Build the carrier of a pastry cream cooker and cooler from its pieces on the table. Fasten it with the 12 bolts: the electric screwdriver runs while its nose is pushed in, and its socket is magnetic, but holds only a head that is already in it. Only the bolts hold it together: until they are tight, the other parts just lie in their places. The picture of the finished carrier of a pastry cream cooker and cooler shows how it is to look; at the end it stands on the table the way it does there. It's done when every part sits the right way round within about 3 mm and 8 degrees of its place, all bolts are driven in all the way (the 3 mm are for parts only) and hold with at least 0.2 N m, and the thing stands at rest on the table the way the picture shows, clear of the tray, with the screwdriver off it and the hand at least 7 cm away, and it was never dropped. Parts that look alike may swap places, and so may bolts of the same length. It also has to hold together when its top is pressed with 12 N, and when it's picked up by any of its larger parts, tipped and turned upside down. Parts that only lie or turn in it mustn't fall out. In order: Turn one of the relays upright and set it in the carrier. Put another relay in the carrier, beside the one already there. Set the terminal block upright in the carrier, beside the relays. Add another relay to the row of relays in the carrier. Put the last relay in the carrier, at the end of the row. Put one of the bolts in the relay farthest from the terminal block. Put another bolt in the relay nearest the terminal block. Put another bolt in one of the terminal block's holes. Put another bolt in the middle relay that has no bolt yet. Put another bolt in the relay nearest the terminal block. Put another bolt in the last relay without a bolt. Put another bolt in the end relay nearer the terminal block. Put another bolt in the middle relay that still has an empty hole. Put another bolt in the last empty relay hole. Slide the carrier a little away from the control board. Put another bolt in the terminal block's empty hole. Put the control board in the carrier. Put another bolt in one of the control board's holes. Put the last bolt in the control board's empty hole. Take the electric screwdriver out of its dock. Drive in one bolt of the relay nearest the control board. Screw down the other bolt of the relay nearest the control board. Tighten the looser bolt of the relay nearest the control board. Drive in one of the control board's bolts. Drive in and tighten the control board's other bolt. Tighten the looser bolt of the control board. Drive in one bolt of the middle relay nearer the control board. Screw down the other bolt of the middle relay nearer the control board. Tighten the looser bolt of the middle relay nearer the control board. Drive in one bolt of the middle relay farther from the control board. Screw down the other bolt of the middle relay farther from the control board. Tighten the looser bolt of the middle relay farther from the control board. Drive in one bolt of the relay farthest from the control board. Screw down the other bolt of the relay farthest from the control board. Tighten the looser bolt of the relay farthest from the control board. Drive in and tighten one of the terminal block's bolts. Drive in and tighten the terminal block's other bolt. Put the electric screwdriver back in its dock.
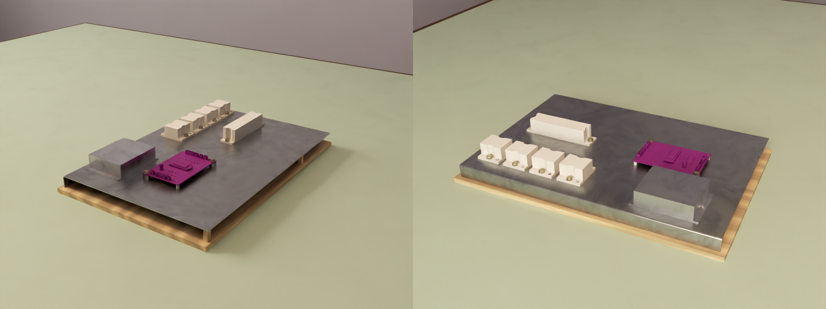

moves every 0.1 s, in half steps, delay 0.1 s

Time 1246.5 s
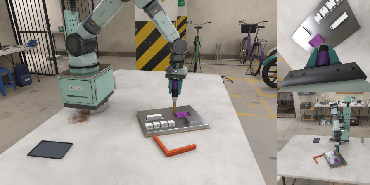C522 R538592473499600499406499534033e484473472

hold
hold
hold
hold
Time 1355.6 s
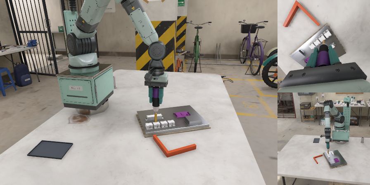C522 R512592447499600499404499527033e467467457

hold
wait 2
R500502500
R500500500
R500492500
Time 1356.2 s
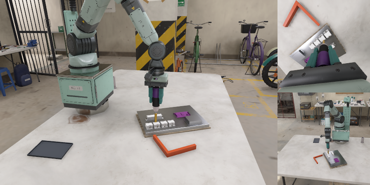C522 R512592447499600499404499527033e467467457

R500484500
R500478500
R500478500
R501482498
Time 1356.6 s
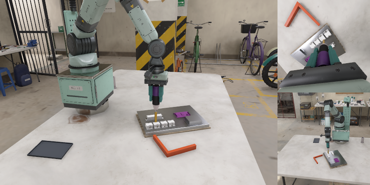C522 R512590447499600499404500527033e465466458

R503490493
R507496483
R508498475
R508498475
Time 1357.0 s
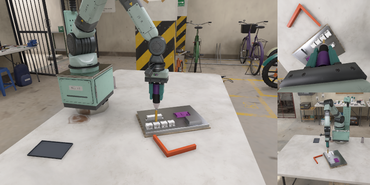C522 R513588446499600499404500527033e464465457

R505498481
R503498488
hold
hold
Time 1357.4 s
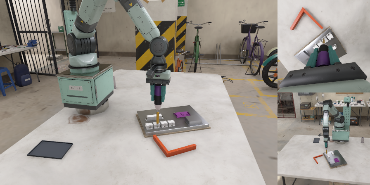C522 R514588442499600499404499527033e464466455

hold
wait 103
R500500496500502500500
R498504488500506500500
R498506488500510500500
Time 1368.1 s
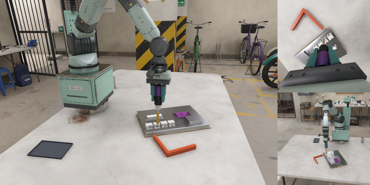C522 R514588441499600499404500528033e464467455

R498504493500512500500
R501504498500508500500
R500504500500504500500
R499504502
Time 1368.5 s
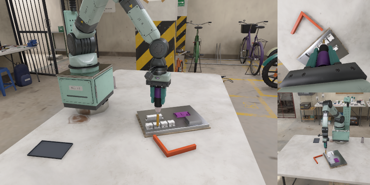C522 R514589440499600499406499535033e464467454

R500502504
R500502504
R499502502
R500502500
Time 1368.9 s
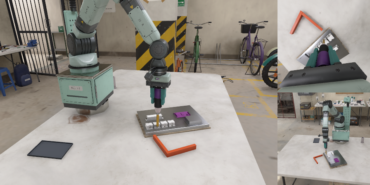C522 R514590440499600499406499535033e465468455

R500502500
R500502500
R499502502
R500504500
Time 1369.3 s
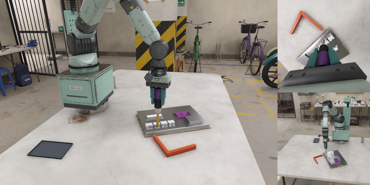C522 R514591440499600499406500535033e465468454

hold
hold
R498502499
hold
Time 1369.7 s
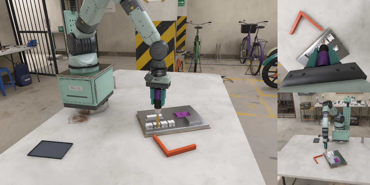C522 R514591440499600499406499535033e466468454

hold
hold
hold
hold
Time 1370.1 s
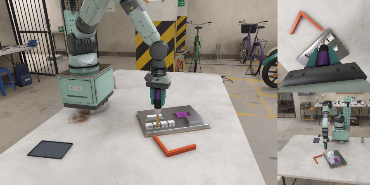C522 R514591440499600499406499535033e466468454

hold
hold
hold
hold
hold
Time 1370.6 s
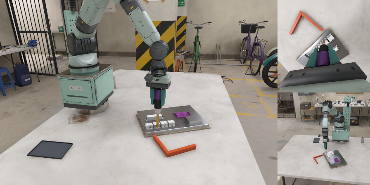C522 R514591440499600499406499535033e466468454

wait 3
R500502500
R500504500
R500506500
R500508500
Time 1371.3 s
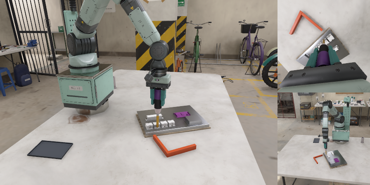C522 R514591440499600499406499535033e466469454

R500508500
R500508500
R499508502
hold
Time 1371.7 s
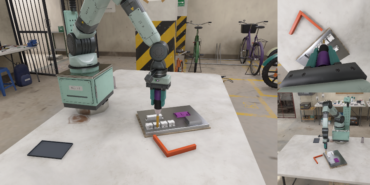C522 R514592440499600499406499535033e466469454

hold
R500508500
hold
hold
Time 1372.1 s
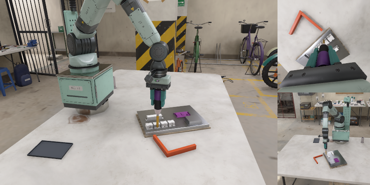C522 R514592440499600499406499535033e466469454

hold
hold
R500508500
hold
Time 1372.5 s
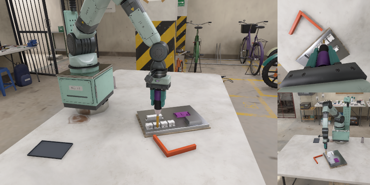C522 R514592440499600499406499535033e466469454

R499508502
hold
hold
R500508500
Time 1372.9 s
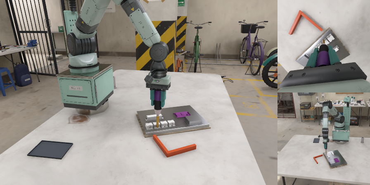C522 R514593440499600499406499535033e466469454

hold
hold
R499508502
hold
